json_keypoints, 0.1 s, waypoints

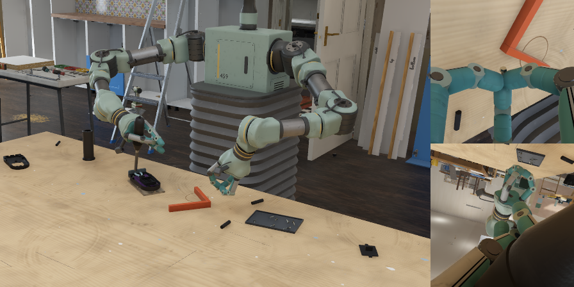R 535 8 171, 5 93 -36, -97 14 21, 27, tips 0 27 135, 14 13 156, -16 8 156. L 494 228 75, -7 -51 -86, 51 -76 41, 0, tips 0 8 133, 6 -3 131, -6 -3 131. Base. Camera 1780 1125 689, -78 -56 -29, -59 81 3
{"right": {"points": [528.8, -103.8, 214.6, 557.4, 4.7, 166.1, 512.3, 11.0, 176.0], "thumb": [0.0, 26.9, 134.8], "index": [14.0, 13.2, 156.1], "middle": [-15.9, 8.3, 155.8]}, "left": {"points": [502.1, 289.3, 177.4, 498.9, 220.2, 78.8, 488.8, 235.4, 70.5], "thumb": [0.0, 8.4, 133.0], "index": [6.2, -3.3, 130.7], "middle": [-6.1, -3.0, 131.4]}, "base": [0.0, 0.0, 0.000]}

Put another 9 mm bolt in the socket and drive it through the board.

{"right": {"points": [523.9, -94.1, 230.8, 536.4, 23.0, 198.2, 491.2, 21.0, 205.9], "thumb": [4.0, 35.3, 127.3], "index": [11.9, 7.9, 155.2], "middle": [-16.1, 3.7, 154.9]}, "left": {"points": [505.6, 275.5, 176.0, 497.8, 197.7, 84.4, 495.2, 213.9, 73.0], "thumb": [0.0, 1.4, 128.0], "index": [-0.8, 0.7, 126.7], "middle": [0.9, 1.0, 126.5]}, "base": [0.0, 0.1, 0.000]}
